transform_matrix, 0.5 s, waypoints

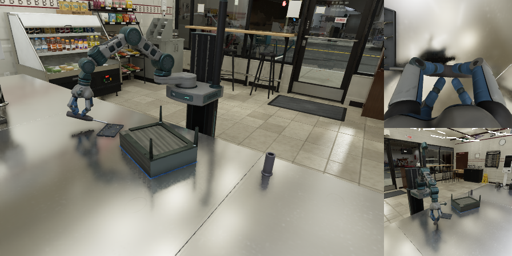R 704 -248 837, 20 -13 -97, -3 -99 13, 33, tips 0 -26 153, 25 0 154, 0 26 154, -21 0 152. Base. Camera 1423 970 1358, -76 -50 -41, -57 82 5
matrix: 0.979 -0.026 0.200 0.704 0.000 -0.991 -0.130 -0.248 0.202 0.128 -0.971 0.837; gripper: 0.033; thumb: 0.000 -0.026 0.153; index: 0.025 0.000 0.154; middle: 0.000 0.026 0.154; ring: -0.021 0.000 0.152
base: 0.000 0.000 0.000

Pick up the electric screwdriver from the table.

matrix: 0.947 -0.175 0.268 0.714 -0.128 -0.975 -0.181 -0.251 0.293 0.138 -0.946 0.843; gripper: 0.000; thumb: 0.000 -0.005 0.145; index: -0.007 0.000 0.138; middle: 0.000 -0.006 0.138; ring: 0.007 0.000 0.138
